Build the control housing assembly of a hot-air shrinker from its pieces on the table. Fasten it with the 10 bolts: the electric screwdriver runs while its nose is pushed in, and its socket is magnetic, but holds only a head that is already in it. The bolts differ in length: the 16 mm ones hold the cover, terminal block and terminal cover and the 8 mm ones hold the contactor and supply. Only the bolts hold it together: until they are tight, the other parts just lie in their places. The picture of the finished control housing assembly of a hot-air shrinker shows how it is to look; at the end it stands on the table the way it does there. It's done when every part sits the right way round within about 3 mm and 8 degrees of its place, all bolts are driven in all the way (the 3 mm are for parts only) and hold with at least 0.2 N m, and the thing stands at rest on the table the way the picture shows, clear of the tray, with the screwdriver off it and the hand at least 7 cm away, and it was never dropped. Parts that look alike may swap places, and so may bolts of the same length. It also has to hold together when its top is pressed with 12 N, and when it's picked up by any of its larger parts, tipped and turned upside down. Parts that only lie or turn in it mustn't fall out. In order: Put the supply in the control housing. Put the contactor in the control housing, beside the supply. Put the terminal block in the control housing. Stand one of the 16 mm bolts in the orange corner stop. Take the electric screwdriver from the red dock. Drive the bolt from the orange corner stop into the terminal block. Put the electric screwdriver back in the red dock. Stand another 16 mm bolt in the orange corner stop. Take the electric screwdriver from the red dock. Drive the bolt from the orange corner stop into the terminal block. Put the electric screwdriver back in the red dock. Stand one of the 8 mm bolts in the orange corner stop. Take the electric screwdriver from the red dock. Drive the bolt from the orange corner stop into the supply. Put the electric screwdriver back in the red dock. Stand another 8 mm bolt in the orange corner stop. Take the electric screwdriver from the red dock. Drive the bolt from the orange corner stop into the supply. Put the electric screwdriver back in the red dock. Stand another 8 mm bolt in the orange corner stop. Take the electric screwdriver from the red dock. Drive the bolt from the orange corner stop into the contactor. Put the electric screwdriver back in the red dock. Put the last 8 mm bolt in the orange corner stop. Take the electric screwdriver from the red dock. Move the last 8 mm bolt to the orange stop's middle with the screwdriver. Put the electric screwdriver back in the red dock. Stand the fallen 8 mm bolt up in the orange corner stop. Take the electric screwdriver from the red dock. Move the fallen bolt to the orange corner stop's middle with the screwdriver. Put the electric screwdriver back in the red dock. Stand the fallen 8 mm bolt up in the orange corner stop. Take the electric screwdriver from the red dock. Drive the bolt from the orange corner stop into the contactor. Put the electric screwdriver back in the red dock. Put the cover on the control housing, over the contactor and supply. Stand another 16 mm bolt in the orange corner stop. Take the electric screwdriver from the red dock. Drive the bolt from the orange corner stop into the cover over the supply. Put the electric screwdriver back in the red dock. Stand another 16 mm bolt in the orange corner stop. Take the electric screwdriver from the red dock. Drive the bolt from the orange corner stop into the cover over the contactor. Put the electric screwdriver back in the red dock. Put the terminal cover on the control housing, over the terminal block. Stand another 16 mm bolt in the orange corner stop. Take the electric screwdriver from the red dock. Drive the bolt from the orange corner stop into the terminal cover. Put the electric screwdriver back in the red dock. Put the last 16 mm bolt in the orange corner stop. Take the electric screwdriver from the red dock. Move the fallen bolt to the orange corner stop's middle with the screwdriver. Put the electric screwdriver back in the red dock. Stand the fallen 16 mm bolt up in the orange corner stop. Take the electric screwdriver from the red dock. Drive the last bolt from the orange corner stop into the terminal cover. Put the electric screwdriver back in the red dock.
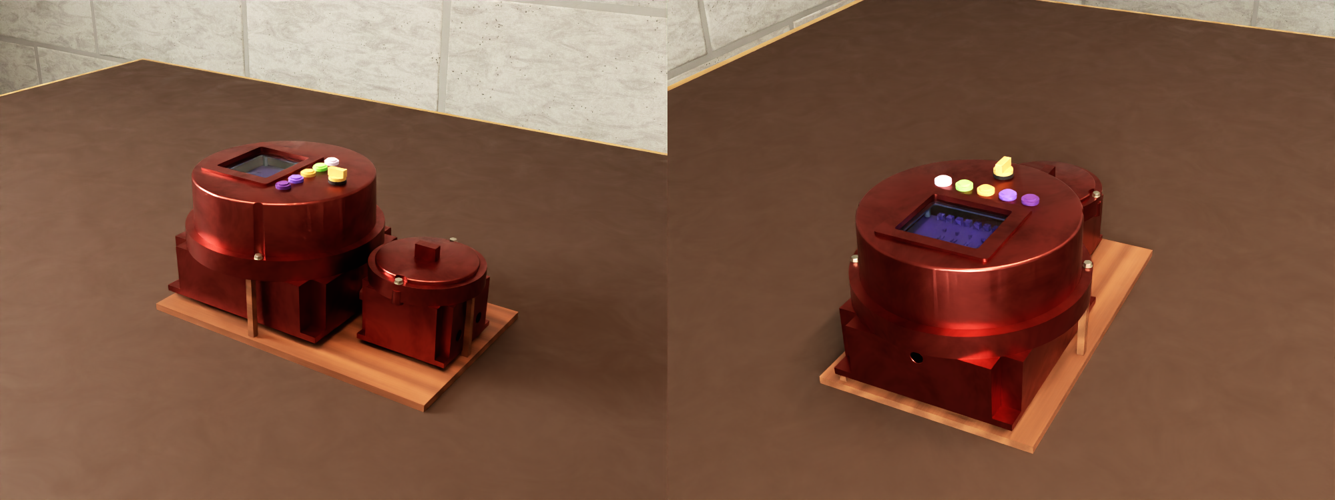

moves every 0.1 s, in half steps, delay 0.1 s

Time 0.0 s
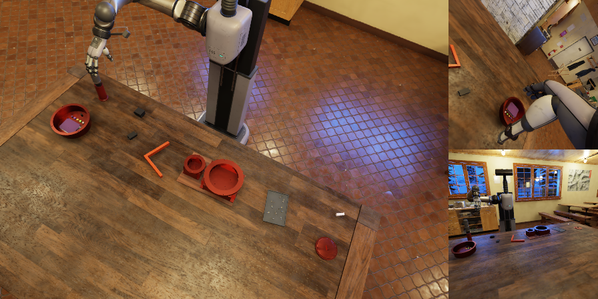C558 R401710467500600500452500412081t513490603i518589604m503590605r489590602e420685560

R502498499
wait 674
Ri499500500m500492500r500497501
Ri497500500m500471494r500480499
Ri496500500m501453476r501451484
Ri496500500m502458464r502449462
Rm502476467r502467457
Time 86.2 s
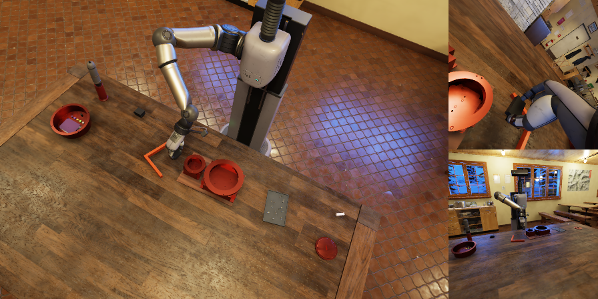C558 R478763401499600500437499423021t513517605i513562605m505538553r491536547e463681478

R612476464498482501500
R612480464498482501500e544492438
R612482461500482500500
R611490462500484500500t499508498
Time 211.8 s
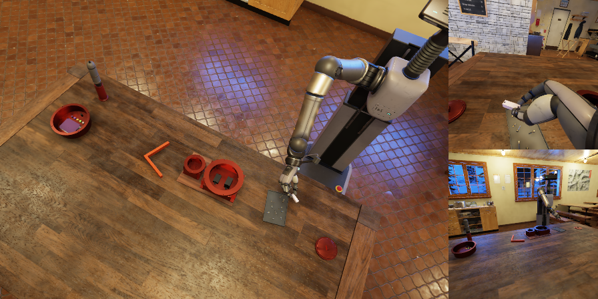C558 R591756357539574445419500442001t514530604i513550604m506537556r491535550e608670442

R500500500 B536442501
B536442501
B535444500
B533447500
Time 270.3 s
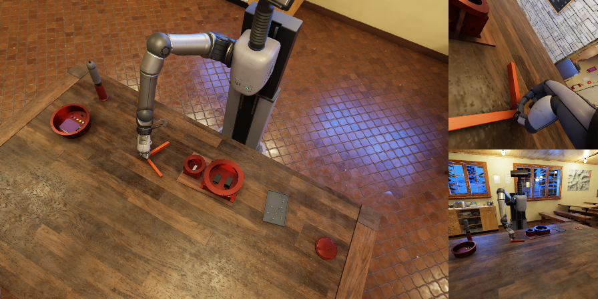C558 R442785410500600497492497400000t515533590i516544592m505537556r491535550e460675462

R500508500
R500506500
R502506499
R503504501
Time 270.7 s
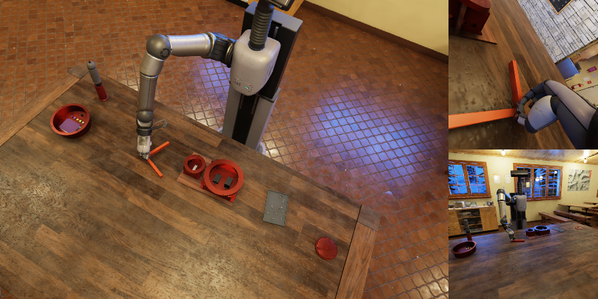C558 R442786410500600497492497400000t515533590i516544592m505537556r491535550e460676461

R503504501
R503504501
R503504501
R502498499
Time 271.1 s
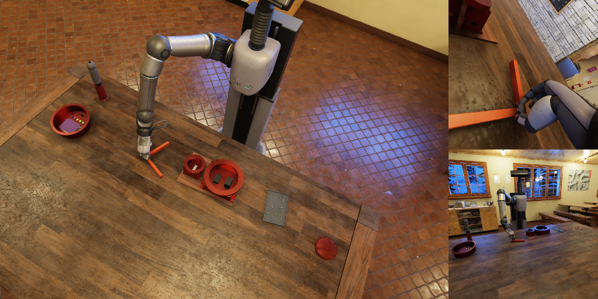C558 R442787410500600497492497400000t515533590i516544592m505537556r491535550e460677461

hold
hold
hold
hold
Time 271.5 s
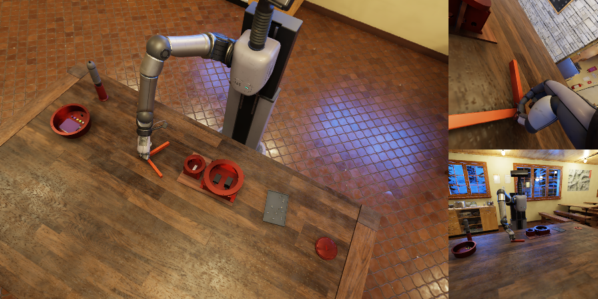C558 R442787410500600497492497400000t515533590i516544592m505537556r491535550e460677461

hold
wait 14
R501500502
hold
Rt500501500i500498499
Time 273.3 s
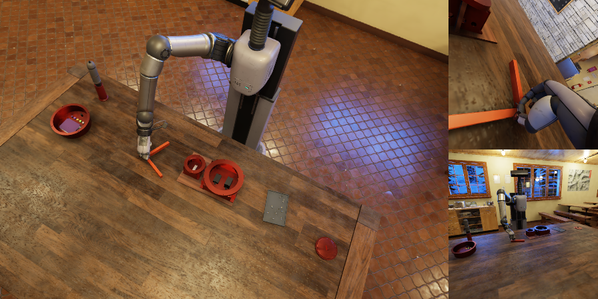C558 R442787410500600497492497400000t515533590i516544592m505537556r491535550e460677461

Rt500499500i500499500
Rt500498500i500502500
hold
Rt500498500
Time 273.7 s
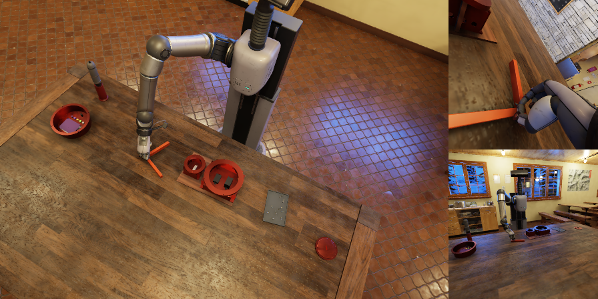C558 R442787410500600497492497400000t515533590i516544592m505537556r491535550e460677461

R503498501
hold
hold
Ri499501500
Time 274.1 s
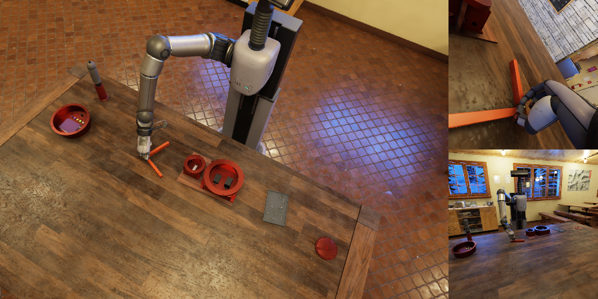C558 R442787411500600497492497400000t515531590i516546591m505537556r491535550e460677461

R504500500t500499501i500501500
hold
R504500500
R504500500
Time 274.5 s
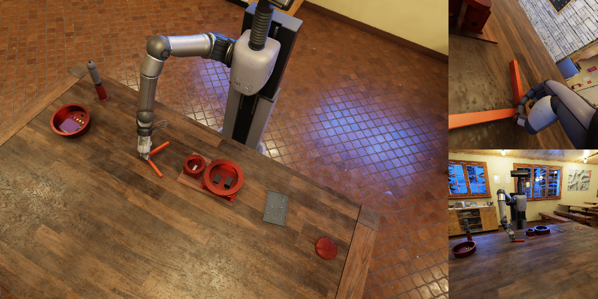C558 R442787411500600497492497400000t514531590i516546591m505537556r491535550e460677461

R504500500
hold
hold
R504498500
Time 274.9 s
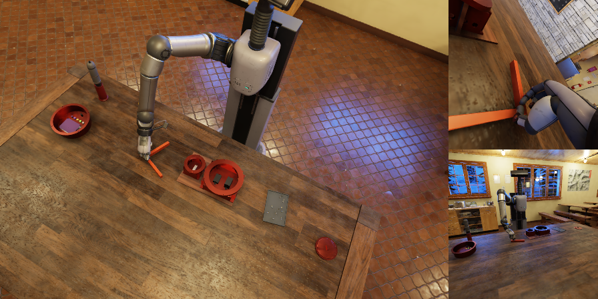C558 R443787410500600497492497400000t514531590i516546591m505537556r491535550e460677460

hold
hold
R504498500t501500500
Rm500499506r500499505
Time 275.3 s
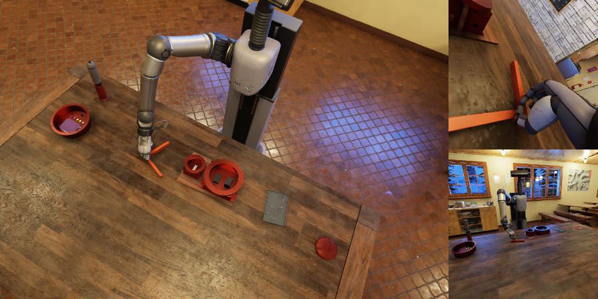C558 R443787410500600497492497400000t514531591i516546591m505537556r491535550e460677460

Rt500501500m500500505
Rm500500505
Rt500504500i500496500
Rt500505500
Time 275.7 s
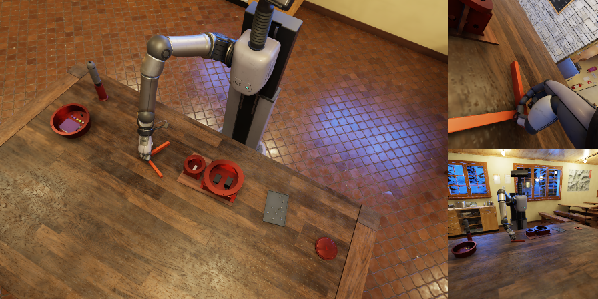C558 R443787410500600497492497400000t515531591i516547591m505537561r491534555e460677460

hold
Rt500501499i500498499
Rt500502498i500497498m500500498r500500498
Rm500500497
Rm500500498r500500498
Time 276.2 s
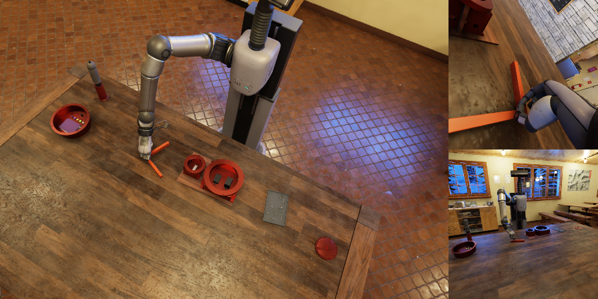C558 R443787410500600497492497400000t515534590i516544592m505537561r491534554e460677460

Rt500501499i500499499
Rt500498500i500502500m500500501r500500501
Rt500497500i499504500m500500502r500500502
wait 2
Rt500497500i499503500r500500501
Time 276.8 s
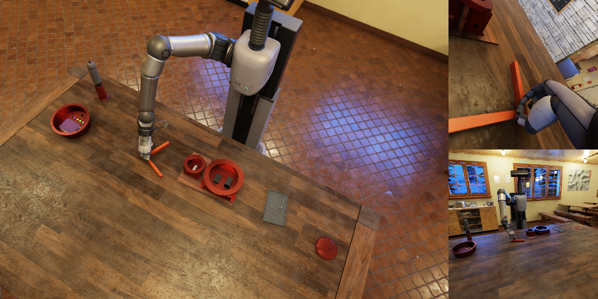C558 R443787410500600497492497400000t514532590i516547591m506537562r491534555e460677460

Ri500503500
hold
hold
Rt500498500i499502500
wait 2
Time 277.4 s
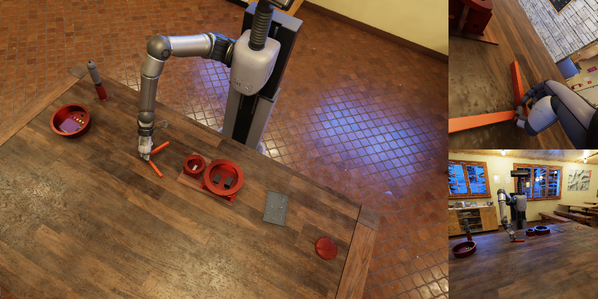C558 R443787410500600497492497400003t514529590i515551591m506537562r491534556e460677460

R503492501
R503486501
R500478500
R496474500
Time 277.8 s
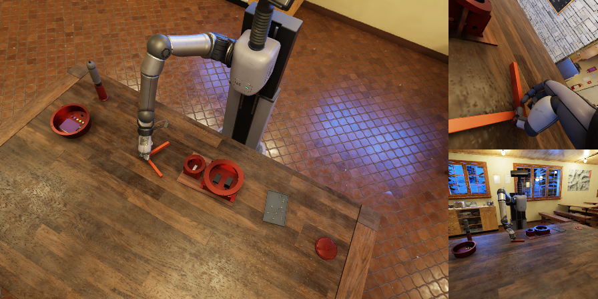C558 R443785410500600497492497400004t514528590i515552592m506537562r491534556e460676460

R491472501
R492474503
R494482501
hold
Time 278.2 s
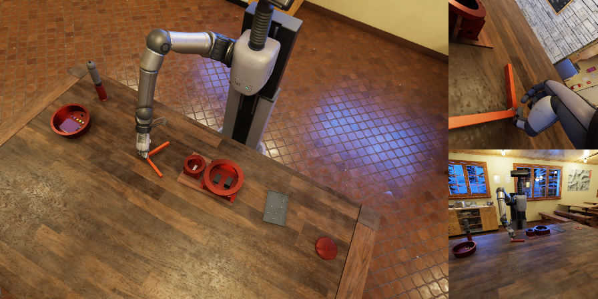C558 R442781410500600497492497400004t514528590i515552592m506537562r491534556e460673463

R500496500
hold
hold
R503498501
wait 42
Rt500498503i499503504m500500503
Rt500488511i499513512m499503518r500498510
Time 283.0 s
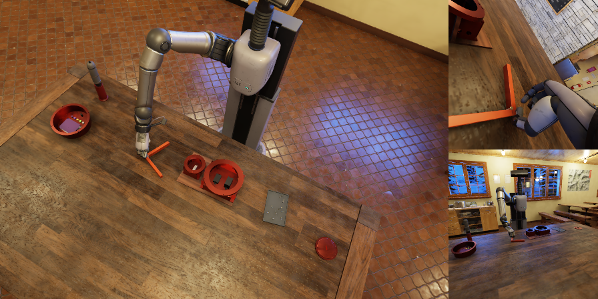C558 R441780411500600497492497400004t514528590i515552592m506537562r491534556e460672464

Rt500476514i501527513m497521536r499504529
Rt501469511i503531508m497540539r498532545
Rt499474504i504524501m499549525r496555536
Rt498484499m501531508r498546518
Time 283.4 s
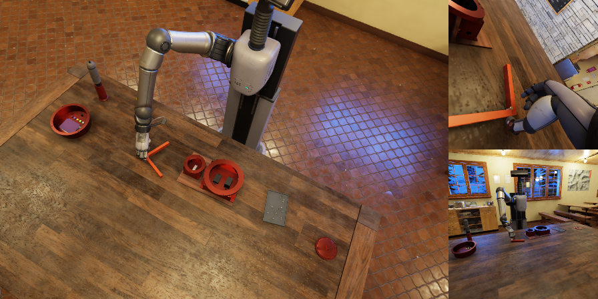C558 R441780411500600497492497400047t515506604i515578606m503553597r491538585e460672464

Rt498493498m501518500r501528501
Rt499497499r501512498
hold
hold
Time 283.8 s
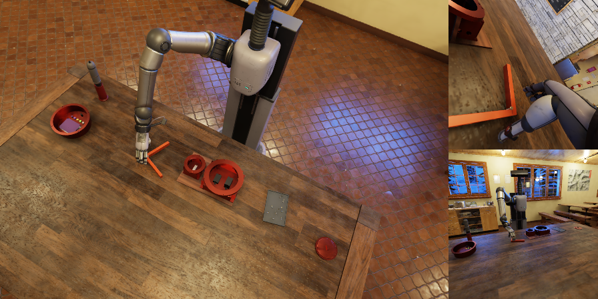C558 R441780411500600497492497400081t513490603i518589604m503588606r489587603e460672464

hold
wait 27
R501498502498502501500
R498496508496504498500
R492494517493508497500t500501501i500499501r501499500
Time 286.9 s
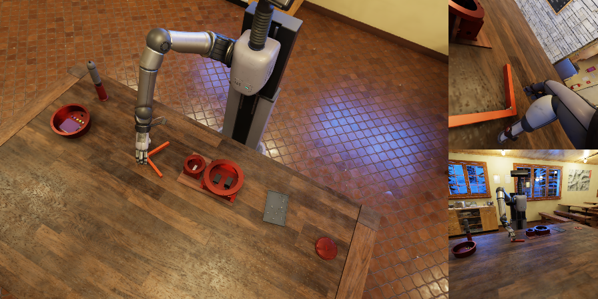C558 R441780411500600496492496400081t513489603i518589604m503589606r489590602e460672464

R482490532489514493500m500499499
R475488546483520492500m500499500r500499500
R469484559478526488500t500501500m500499500r500499500
R465482569476530484500t500502501i500498501m500498501r500498500
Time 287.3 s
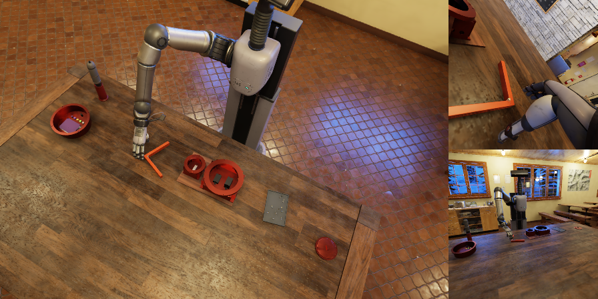C558 R438779416503599488482489402081t513491604i518588605m503588605r490589602e457671469

R465482576474532485500t500501500i500499500m500499500r500499500
R465482580474532485500t500501501i500498501m500498500r500499500
R466484582474532485500r500499500
R466484582473532484500t500502501m500501500r500498500
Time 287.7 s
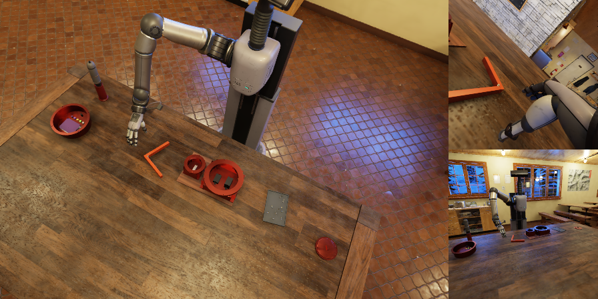C558 R432776428508596474464478409081t513492604i517585605m503587605r490587602e452671483

R468484581473532484500t500507502i500499500m500499500
R469484578473532484500t500512502i500497501m500498500r500498500
R466484575473532484500t500517502i500493501m500496500r500499500
R465484573474532485500t500515501i500493501m500496500r500499500
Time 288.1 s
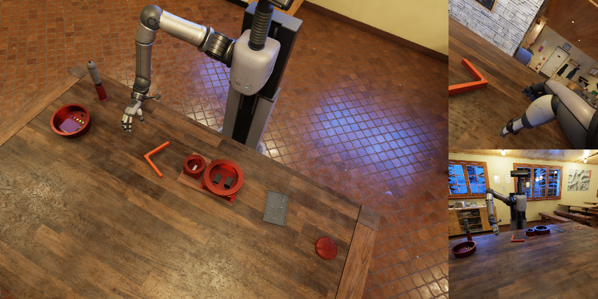C558 R426773444510588454442467425071t513501606i517583606m503585605r490585602e450673498

R463484573474532485500t500513499i500493501m500496500r500499500
R463482573474532485500t500504499i500498500r500498500
R463484570474532485500t500484498i500505499m500501500
R464484567474532485500t500483499m500501500r500498500
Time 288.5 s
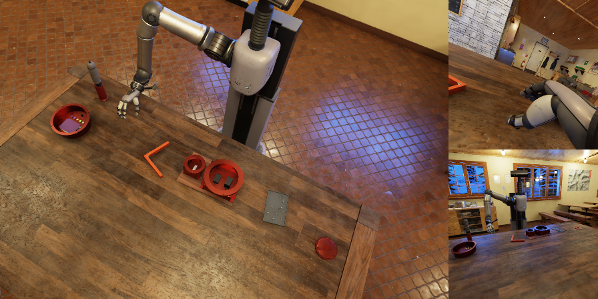C558 R419769457507579438426463444052t513514606i517576607m504581605r490583602e450674506

R464486567473532484500i500504499
R463486570473532484500t500496499i500500499m500499500r500498500
R466486575474532485500t500503500i501500500
R469486578474532485500t500512501i500496501m500497500
